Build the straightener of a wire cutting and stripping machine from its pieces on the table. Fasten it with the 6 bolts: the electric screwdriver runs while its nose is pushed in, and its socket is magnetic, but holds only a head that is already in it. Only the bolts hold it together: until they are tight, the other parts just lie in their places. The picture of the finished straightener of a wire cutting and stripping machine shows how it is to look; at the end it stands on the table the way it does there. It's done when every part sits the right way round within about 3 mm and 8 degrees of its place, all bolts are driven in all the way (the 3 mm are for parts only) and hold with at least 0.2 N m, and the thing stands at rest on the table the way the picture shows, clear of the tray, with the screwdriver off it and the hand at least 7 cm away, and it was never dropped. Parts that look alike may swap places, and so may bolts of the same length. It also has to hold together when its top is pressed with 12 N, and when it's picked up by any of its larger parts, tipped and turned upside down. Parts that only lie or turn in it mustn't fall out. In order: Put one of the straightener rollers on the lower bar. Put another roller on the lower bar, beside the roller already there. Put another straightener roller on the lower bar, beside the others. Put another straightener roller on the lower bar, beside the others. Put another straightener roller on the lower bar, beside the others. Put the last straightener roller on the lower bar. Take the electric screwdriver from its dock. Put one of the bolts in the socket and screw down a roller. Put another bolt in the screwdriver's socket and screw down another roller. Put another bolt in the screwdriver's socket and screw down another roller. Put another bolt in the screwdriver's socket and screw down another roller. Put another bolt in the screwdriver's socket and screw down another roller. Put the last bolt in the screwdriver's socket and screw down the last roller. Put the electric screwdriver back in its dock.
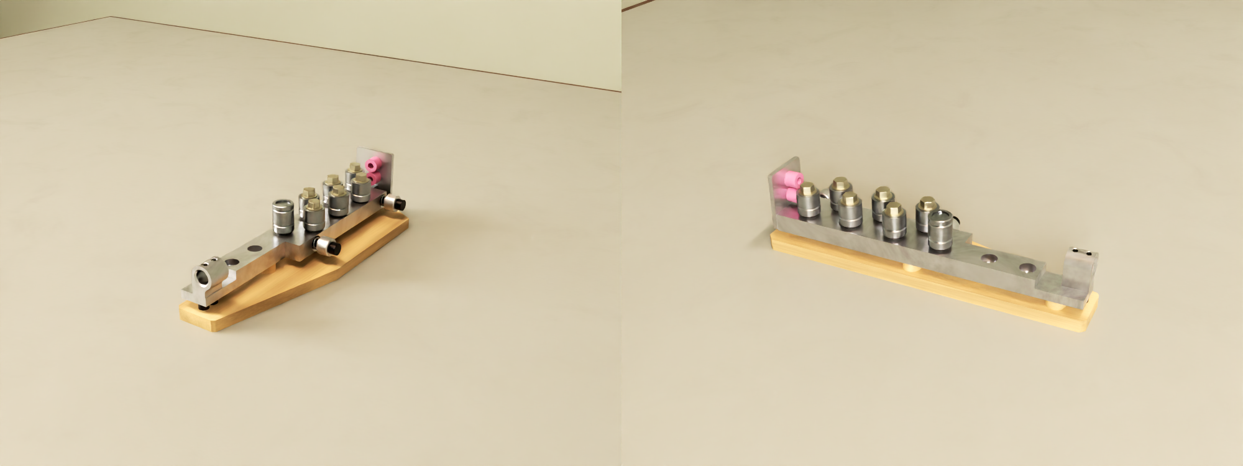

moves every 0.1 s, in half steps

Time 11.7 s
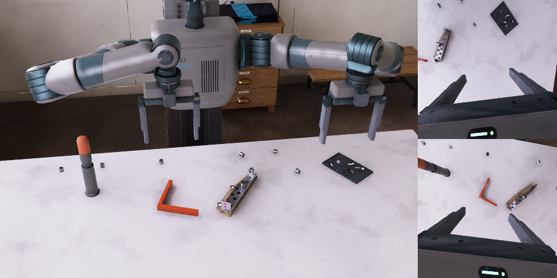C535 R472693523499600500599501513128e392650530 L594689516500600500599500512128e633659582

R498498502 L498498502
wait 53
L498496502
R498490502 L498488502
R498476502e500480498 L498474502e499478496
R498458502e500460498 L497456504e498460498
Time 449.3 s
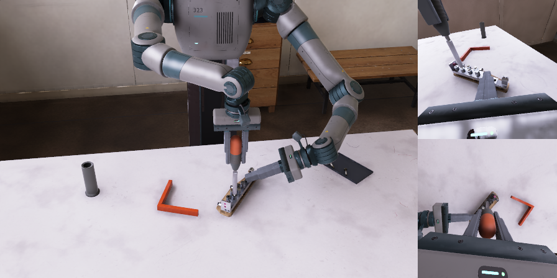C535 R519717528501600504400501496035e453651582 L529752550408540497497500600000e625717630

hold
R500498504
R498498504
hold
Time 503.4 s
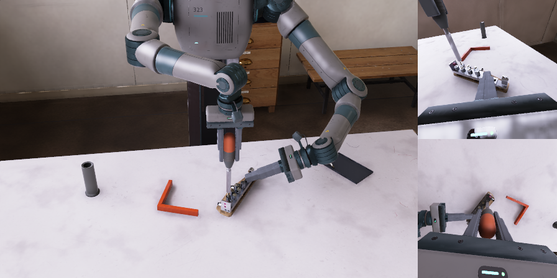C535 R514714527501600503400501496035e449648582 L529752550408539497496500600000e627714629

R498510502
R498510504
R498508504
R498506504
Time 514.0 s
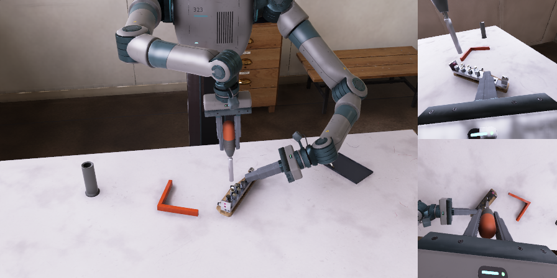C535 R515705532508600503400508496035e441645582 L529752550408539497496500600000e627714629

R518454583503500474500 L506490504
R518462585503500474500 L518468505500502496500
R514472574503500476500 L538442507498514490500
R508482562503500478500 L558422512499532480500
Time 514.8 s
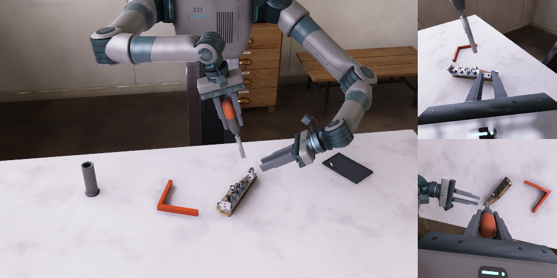C535 R518699549527596505404527496035e424647583 L544739553422560518524501597039e631697620

L609484535476560433500
L609492537470560433500
L609496537466560437500
L607500537462560439500
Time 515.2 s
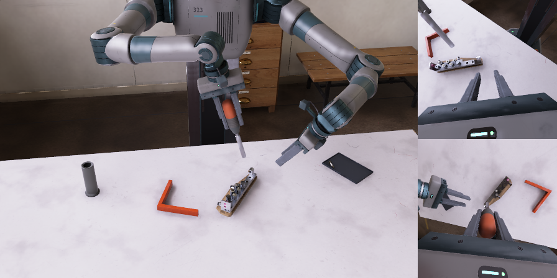C535 R519699549527596505404528496035e424647583 L560738559454585527553502585040e633684615

L609506537458560445500
L609508537453560449500
L611512539451562455500
L609514539451564461500
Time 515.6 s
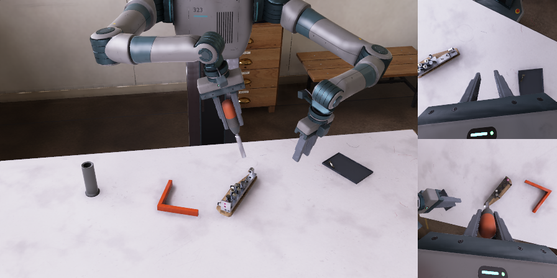C535 R518699549527596505404528496035e424647583 L577740564487598514577501563040e640678621

L611520539455568471500
L611524541461570479500
L609532541470572487500
L603538541478572491500
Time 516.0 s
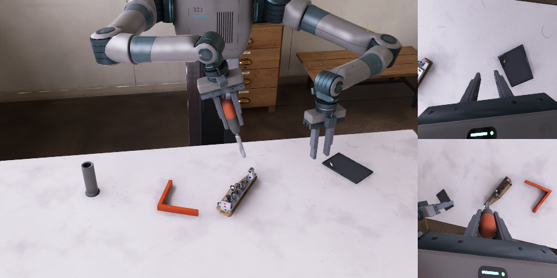C535 R519699549527596505404528496035e424647583 L594743570502600493595501531040e653675636

L583540532486566496500
R496496502 L559540524492558498500
L534528515496540500500e517490534
hold
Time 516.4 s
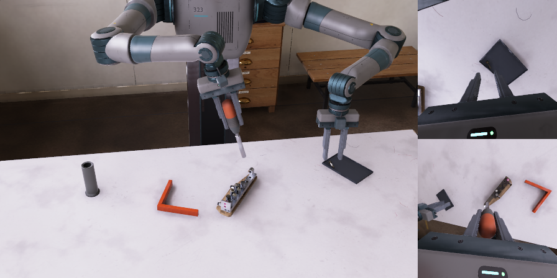C535 R518699549527596505404528496035e424647583 L605750574500599487600500499040e660673649

L506506504
hold
hold
hold
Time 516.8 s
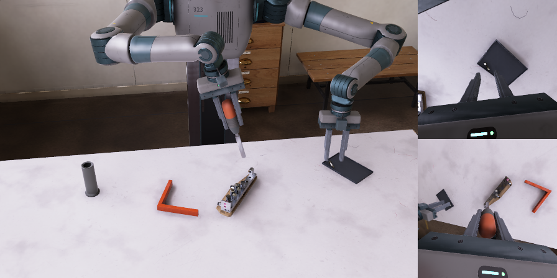C535 R518699549527596505404528496035e424647583 L606751575499599486600500495040e660672650

hold
L498496502
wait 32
L496502504498498498460
L492510510492490500500
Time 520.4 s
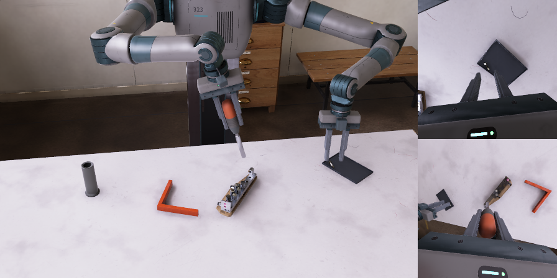C535 R518699549527596505404528496035e424647583 L606751575500599486600500496023e660672650

L488520516488480500500
L487522520484474500500
L487522520484476500500
L490518516488482500500
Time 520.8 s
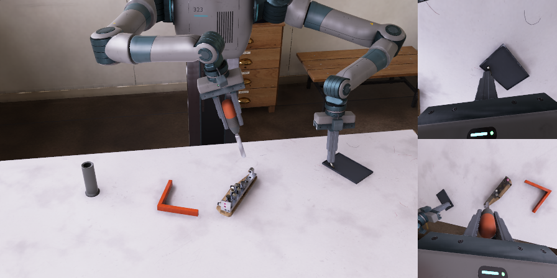C535 R518699549527596505404528496035e424647583 L605755577502598479600500508000e661674652

L492516512492488500500
L496512506
L498510504
L504504502
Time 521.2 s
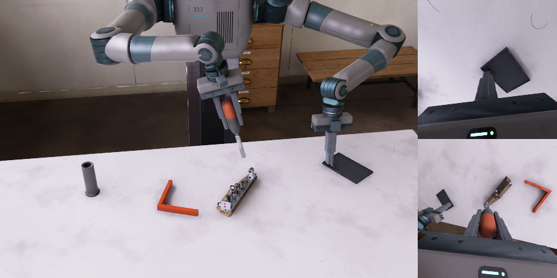C535 R518699549527596505404528496035e424647583 L604757578503597476599500512000e661675653

L508502502
L514502504
L520502505
L522500505
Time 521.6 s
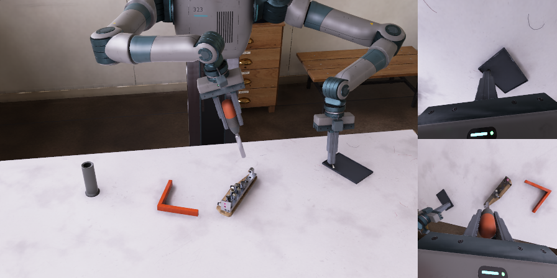C535 R518699549527596505404528496035e424647583 L606757578503597476599500512000e662674655

L524500505
L524500505
L524500505
L520502505
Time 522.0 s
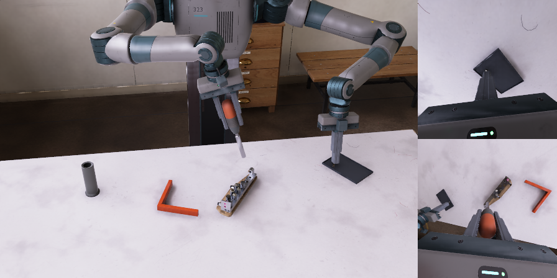C535 R518699549527596505404528496035e424647583 L610757579503597476599500512000e663673657

L516502504
L512502504
L506496502502504500500
L498480494506512500500
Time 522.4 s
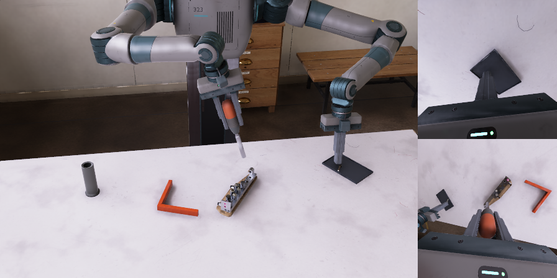C535 R518699549527596505404528496035e424647583 L612757579502597477599500511000e663672658

L488464486512522500500
L485458478516530498500
L483462478516532498540
L486474484512524500500
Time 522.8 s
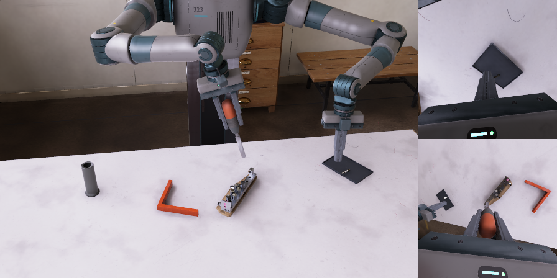C535 R518699549527596505404528496035e424647583 L610752575500599484600500497015e662672654

hold
hold
hold
hold
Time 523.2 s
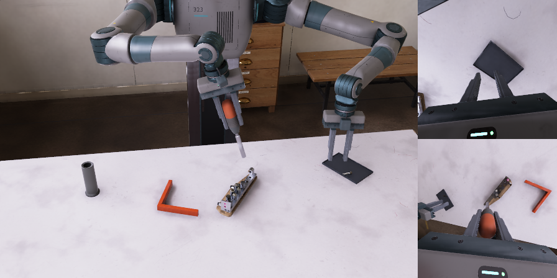C535 R518699549527596505404528496035e424647583 L610751575499599486600500493040e661672652

hold
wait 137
L498498502500492500500
L500498500500476500500
L500498498502456500500
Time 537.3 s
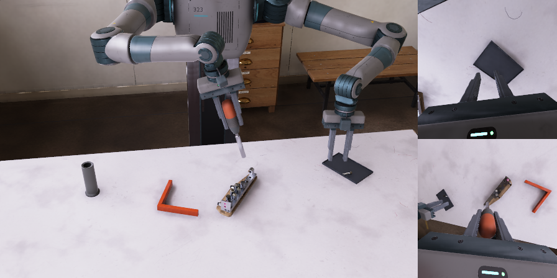C535 R518699549527596505404528496035e424647583 L610751575499599486600500496040e661672652

L502496494502434500500
L502496492504416500500
L502496492504406500500
L502498494504402500500e481512463
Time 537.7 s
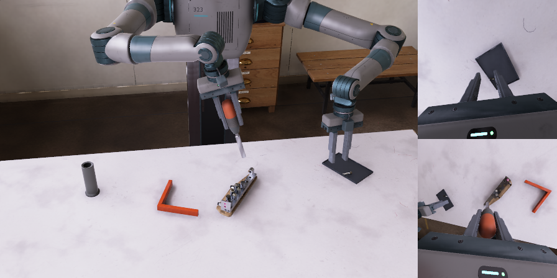C535 R518699549527596505404528496035e424647583 L610751573504599489594500535040e659674648

L502498494504400502500
L502496494504400502500
L500496494504398504500
L502496496504398504500
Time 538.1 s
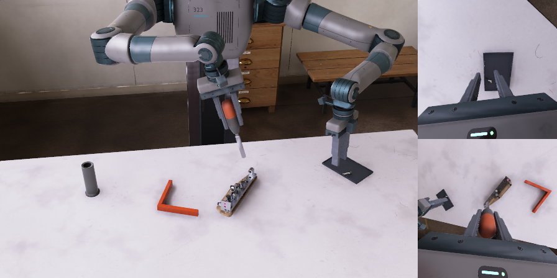C535 R518699549527596505404528496035e424647583 L611751572507600494563500578040e657675644

L500498496504398506500
L502498496502398506500
L502498496500398506500
L502498496500400504500
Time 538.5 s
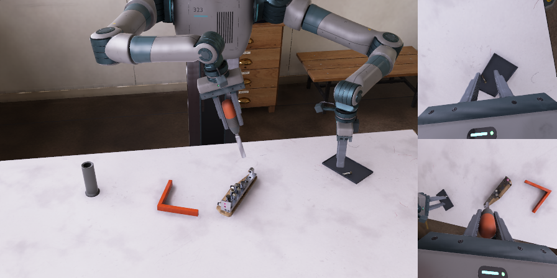C535 R518699549527596505404528496035e424647583 L611751571505600500514500599040e656677642

L500498496500400504500
L500498496500400504500
L500498496498398504500e496504496
L500496496498398502500
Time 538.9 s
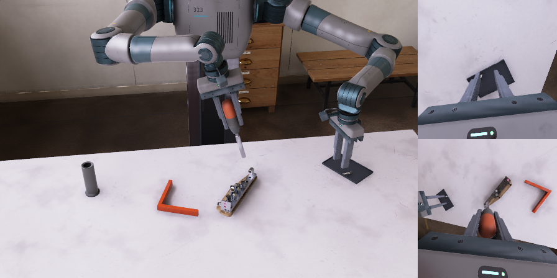C535 R518699549527596505404528496035e424647583 L612751570503600502461499592040e655678641

L500496498498398502500
L500496498498398502500
L502498496498398500500
L502498496500398500500
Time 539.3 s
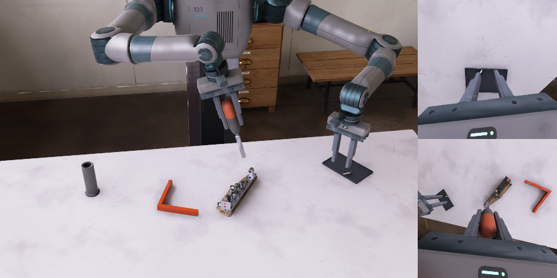C535 R518699549527596505404528496035e424647583 L612751569500600502419499559040e655679642

L502498496502398498500
L500496496504400498500
L500496496504400498500
L500496496504400500500
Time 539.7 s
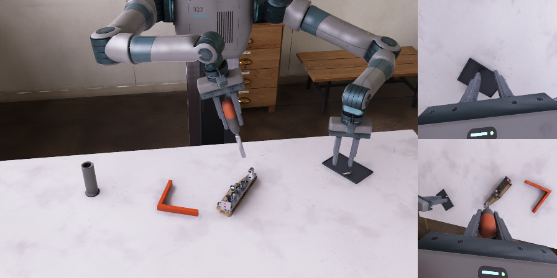C535 R518699549527596505404528496035e424647583 L613751568500600504400499509040e654681641

L500498496504398500500
L500496496504398500500
L500498496506398502500
L500496496506398502500e498504496
